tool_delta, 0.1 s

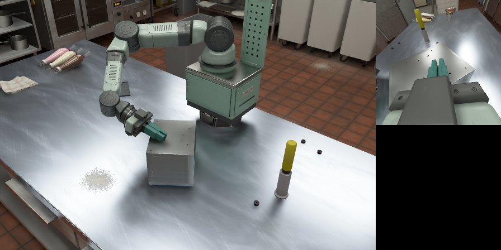R -88 722 984, 84 31 -45, -47 0 -88, 6. Camera 892, 0 57 82, 100 0 0

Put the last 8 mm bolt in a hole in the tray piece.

R512500498500481500494
